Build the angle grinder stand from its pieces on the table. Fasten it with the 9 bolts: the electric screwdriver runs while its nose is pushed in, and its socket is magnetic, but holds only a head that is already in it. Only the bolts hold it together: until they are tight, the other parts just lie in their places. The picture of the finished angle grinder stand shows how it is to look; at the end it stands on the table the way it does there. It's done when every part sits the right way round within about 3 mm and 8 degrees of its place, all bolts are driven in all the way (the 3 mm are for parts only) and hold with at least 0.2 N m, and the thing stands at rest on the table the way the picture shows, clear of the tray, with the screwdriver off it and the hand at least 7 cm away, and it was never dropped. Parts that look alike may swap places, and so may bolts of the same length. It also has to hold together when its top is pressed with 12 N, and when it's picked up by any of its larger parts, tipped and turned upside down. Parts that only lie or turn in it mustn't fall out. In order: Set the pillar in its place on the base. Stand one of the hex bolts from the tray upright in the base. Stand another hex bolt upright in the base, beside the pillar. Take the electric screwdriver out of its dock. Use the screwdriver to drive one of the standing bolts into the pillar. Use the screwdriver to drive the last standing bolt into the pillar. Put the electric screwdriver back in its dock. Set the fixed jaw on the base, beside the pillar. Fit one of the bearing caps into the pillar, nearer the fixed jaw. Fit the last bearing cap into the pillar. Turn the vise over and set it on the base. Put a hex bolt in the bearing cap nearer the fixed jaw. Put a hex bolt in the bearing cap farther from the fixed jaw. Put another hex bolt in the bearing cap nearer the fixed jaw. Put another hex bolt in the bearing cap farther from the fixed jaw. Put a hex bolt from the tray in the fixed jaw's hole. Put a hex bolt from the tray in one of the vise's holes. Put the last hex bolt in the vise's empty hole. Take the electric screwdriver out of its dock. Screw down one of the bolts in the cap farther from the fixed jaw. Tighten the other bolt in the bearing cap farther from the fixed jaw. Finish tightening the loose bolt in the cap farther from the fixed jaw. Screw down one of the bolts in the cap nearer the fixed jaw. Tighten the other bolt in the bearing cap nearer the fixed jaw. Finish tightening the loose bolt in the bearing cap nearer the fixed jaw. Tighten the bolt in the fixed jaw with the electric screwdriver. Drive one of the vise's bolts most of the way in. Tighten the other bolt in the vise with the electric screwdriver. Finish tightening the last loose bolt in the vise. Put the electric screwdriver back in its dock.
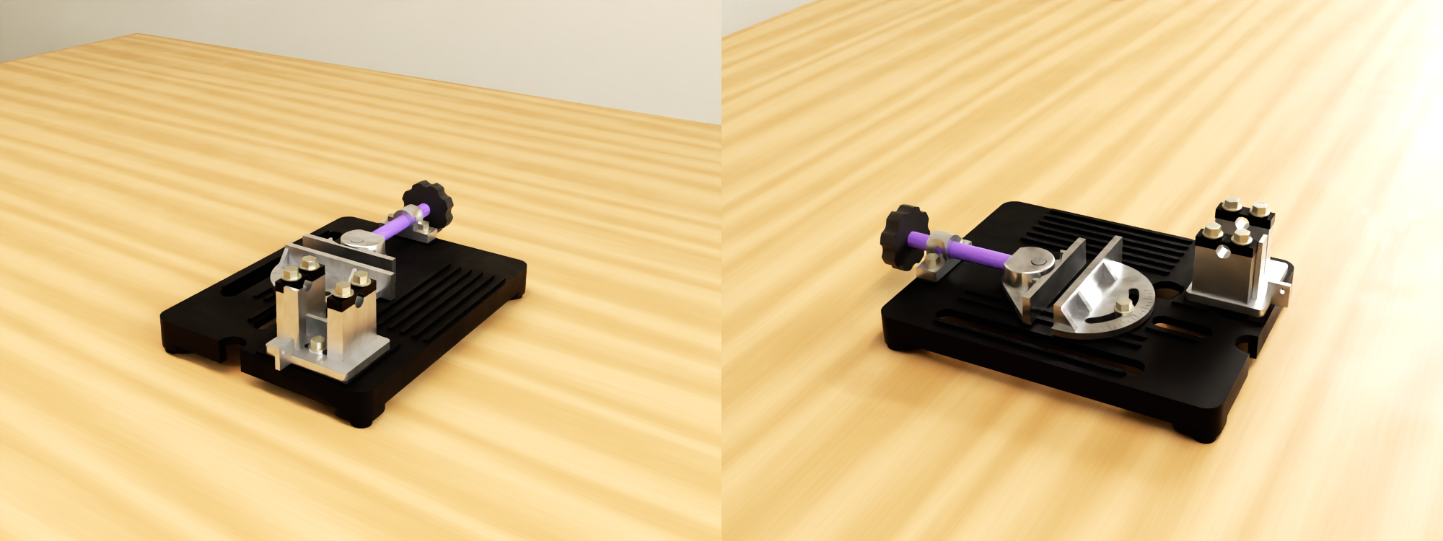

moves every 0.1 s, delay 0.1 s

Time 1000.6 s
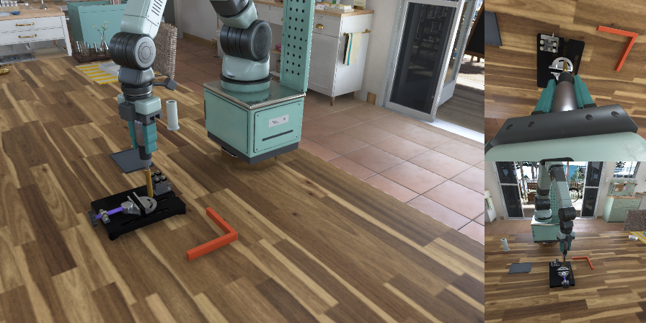C528 R443604464500600500581500441034e470484507

R482494491500502499500
R473498488500503499500
R467499485500504500500
R465498482500504501500
R463498480500504501500
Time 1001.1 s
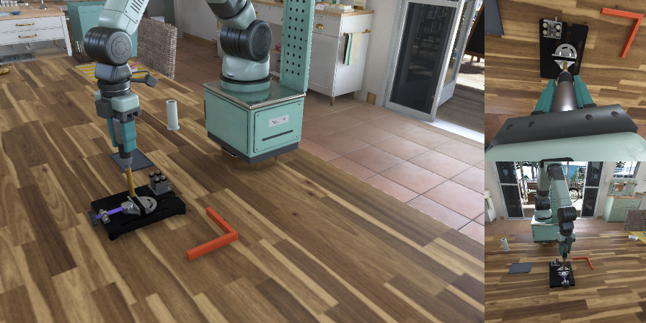C528 R431602458501600501578500438034e465486506

R460500479500504500500
R464501481499504500500
R473502485499503501500
R483503490500502501500
R492506495
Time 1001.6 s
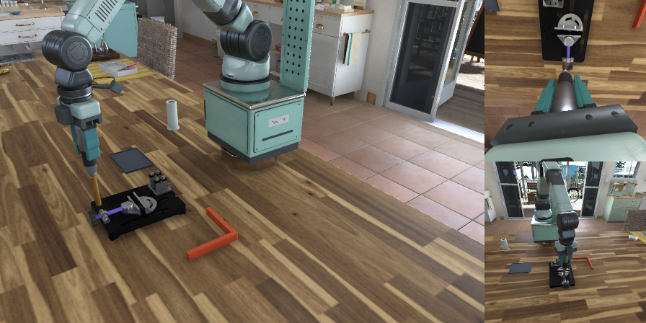C528 R413603449500600500574500433034e456496501

R498505498
hold
hold
R500499500
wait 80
R501500501
R504503503
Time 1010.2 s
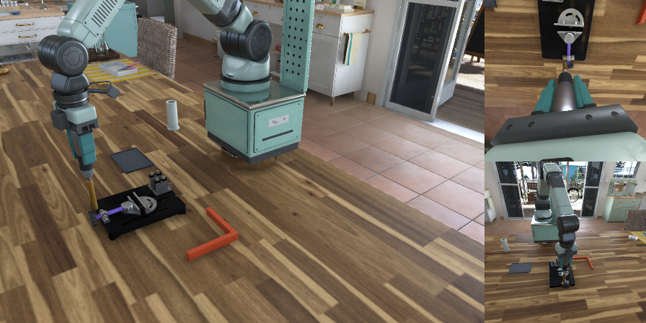C528 R412605449500600501574500433034e455499499

R506505505
R505506504
R503506502
R502505502
R501504501
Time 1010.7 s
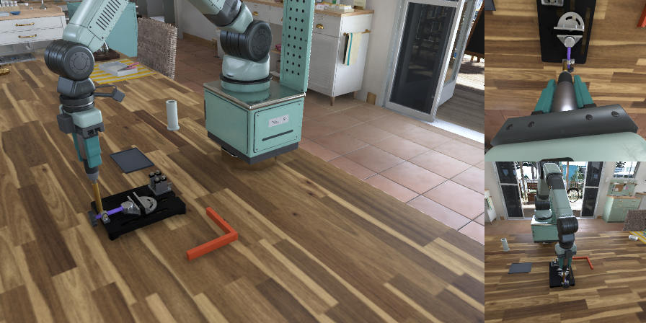C528 R414607450500600501574500432034e455498499

R500505501
R500505500
hold
hold
hold
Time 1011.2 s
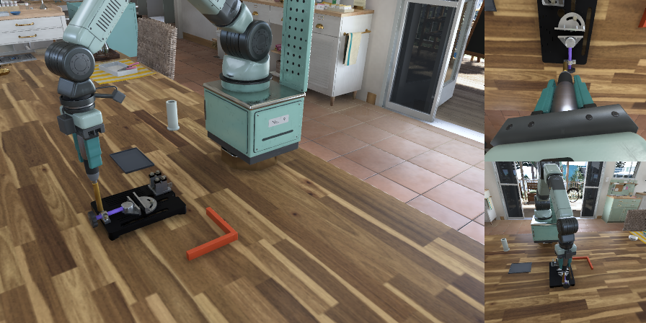C528 R414608451500600501574501432034e455499499

hold
R500504501
hold
hold
hold
